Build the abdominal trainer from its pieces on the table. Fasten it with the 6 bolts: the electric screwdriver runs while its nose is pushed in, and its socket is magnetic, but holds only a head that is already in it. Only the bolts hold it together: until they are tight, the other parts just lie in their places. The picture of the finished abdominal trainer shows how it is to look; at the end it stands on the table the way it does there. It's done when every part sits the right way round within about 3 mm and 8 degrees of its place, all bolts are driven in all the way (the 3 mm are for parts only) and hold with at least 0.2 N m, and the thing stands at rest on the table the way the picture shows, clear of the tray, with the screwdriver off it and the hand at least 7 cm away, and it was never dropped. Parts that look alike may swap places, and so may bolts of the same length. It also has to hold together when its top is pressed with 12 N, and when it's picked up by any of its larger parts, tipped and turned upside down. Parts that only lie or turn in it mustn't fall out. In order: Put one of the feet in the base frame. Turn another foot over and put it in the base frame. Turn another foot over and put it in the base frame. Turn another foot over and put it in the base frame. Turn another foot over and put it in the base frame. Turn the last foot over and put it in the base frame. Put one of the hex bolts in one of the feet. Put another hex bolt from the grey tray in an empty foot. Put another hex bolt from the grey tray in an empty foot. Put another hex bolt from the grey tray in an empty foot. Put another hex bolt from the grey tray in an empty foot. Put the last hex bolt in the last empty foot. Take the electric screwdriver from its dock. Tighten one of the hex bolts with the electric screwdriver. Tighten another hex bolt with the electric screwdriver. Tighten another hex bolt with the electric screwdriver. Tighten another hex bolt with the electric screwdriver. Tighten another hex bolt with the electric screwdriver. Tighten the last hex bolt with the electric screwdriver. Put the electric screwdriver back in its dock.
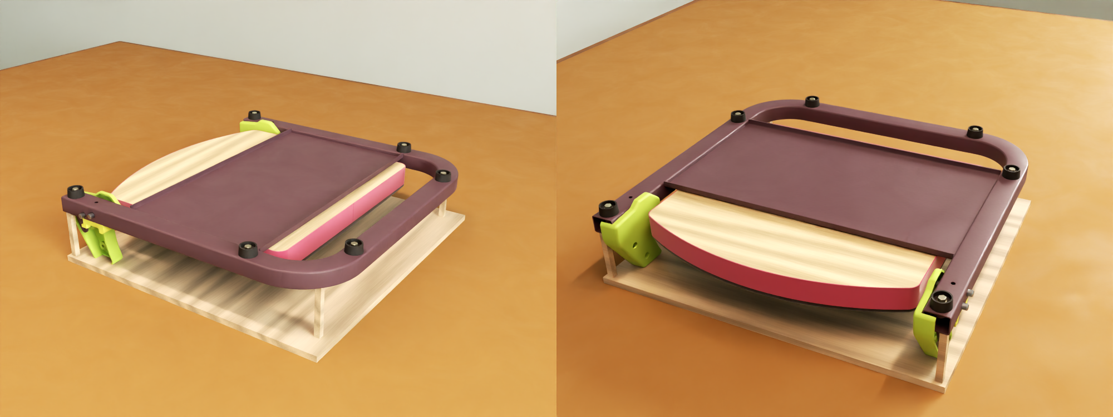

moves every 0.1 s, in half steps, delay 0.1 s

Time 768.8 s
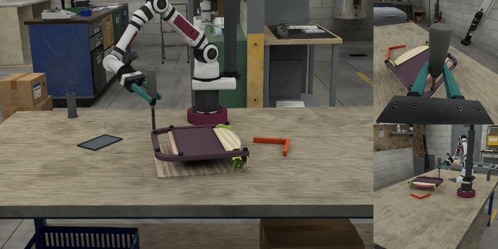C517 R470614678566542438431502428034

R500496500
hold
hold
hold
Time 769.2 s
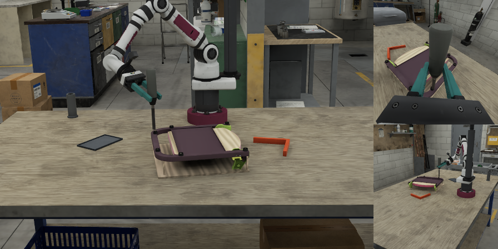C517 R470613677566542438431502428034

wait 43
R502496499
R506494499
R509494499
R511498498
R512498497
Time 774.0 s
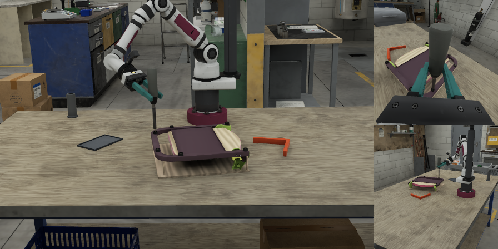C517 R471613677566542438431502428034

R512498497
R512498497
R511500498
R509502499
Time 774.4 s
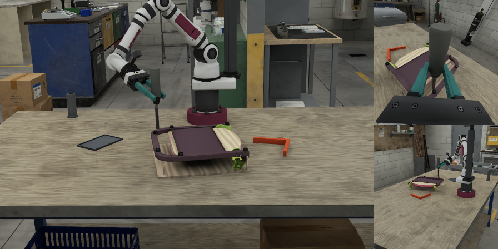C517 R474613677566542438431502428034

R506506499
R504510500
R503510501
R501510502
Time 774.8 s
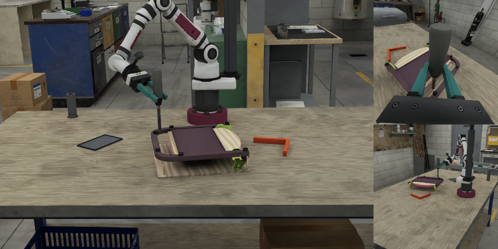C517 R475614676566541438431502428034

R500510500
R498510501
hold
hold
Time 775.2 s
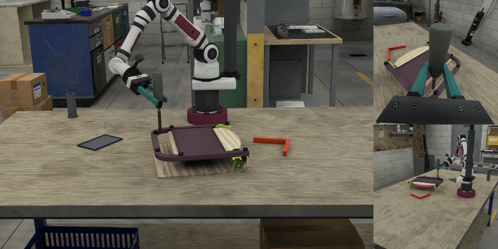C517 R476616677566541438431502428034

hold
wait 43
R499500498
hold
R497498499
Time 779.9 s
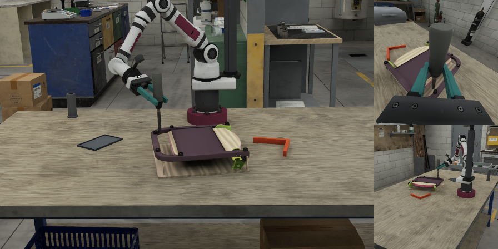C517 R475617676566542438431502428034

hold
R497498499
hold
hold
R497500499
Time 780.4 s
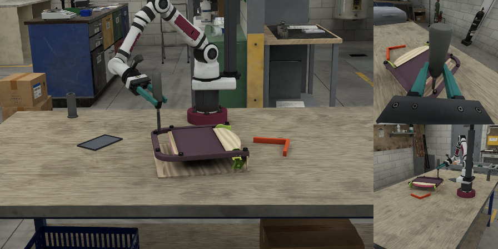C517 R475617676566542438431502428034

R496500500
hold
R497498502
hold
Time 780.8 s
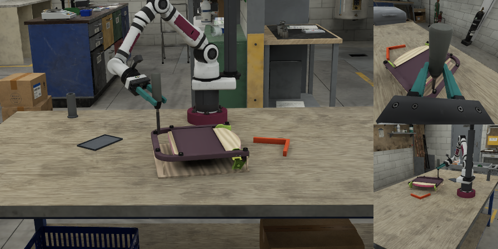C517 R474617676566541438431502428034

R497498502
hold
R498500501
R498500501
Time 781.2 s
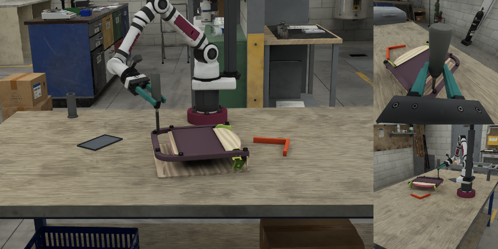C517 R474617677566541438431502428034

hold
hold
hold
hold
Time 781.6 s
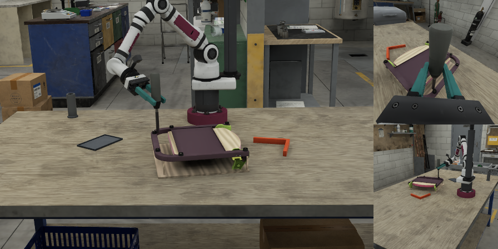C517 R474617677566542438431502428034

hold
hold
hold
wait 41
R498498501
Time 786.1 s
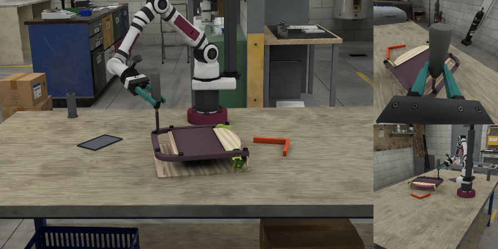C517 R474617677566542438431502428034

hold
R501496502
R502496503
R502498503
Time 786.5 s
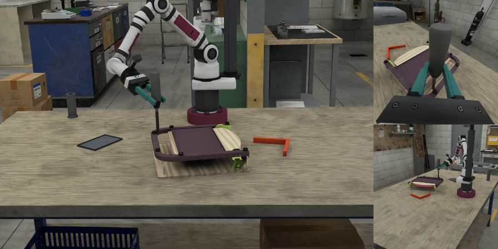C517 R474616677566542438431502428034

hold
R501498502
R501498502
R499500503
R499500503
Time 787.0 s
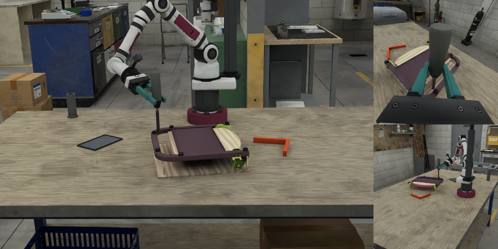C517 R474616678566542438431502428034

R500500504
hold
hold
hold
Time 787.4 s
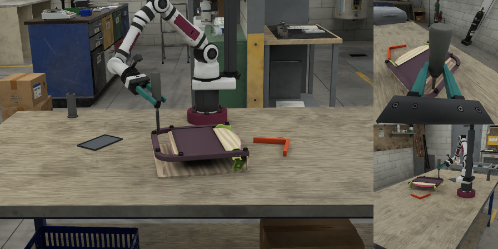C517 R474616678566542438431502428034

R497498499
hold
R498500501
R498500501
hold
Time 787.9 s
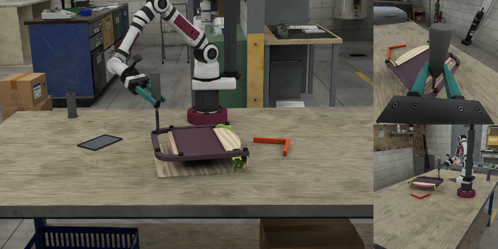C517 R474616678566542438431502428034

hold
hold
hold
hold
